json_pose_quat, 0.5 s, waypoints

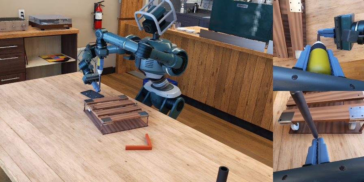R 420 -92 93, 1 80 -59, 100 -1 1, 2. L 418 -79 252, 0 0 -100, -42 -91 0, 35. Base. Camera 1506 1363 803, -65 -66 -36, -73 68 8
{"right": {"position": [0.420, -0.092, 0.093], "rotation": [0.316, -0.632, -0.630, -0.321], "gripper": 0.002}, "left": {"position": [0.418, -0.079, 0.252], "rotation": [0.001, -0.977, 0.213, 0.002], "gripper": 0.035}, "base": [0.000, 0.000, 0.000]}

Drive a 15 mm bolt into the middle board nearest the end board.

{"right": {"gripper": 0.000}, "left": {"position": [0.419, -0.078, 0.245], "gripper": 0.000}}
